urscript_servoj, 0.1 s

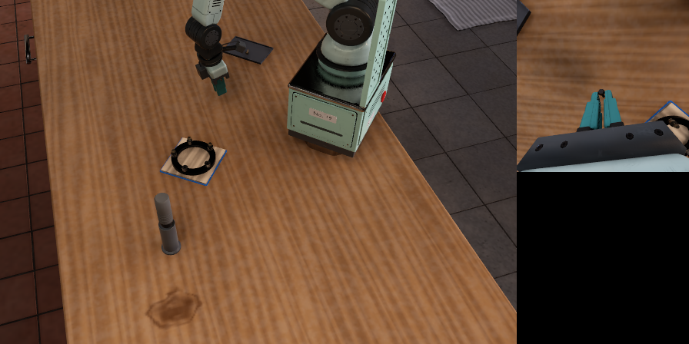R joints -11 44 14 125 -47 26 12, 336 74 852, -6 -19 -98, -82 57 -6, 11. Camera -339 1163 1928, 30 -59 -75, -89 -45 0
servoj([-0.1897, 0.7727, 0.2445, 2.1885, -0.8176, 0.4544, 0.2034])
rq_move(226)

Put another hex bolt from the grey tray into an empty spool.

servoj([-0.3313, 0.8222, 0.3005, 2.1208, -0.8325, 0.6179, 0.1366])
rq_move(254)
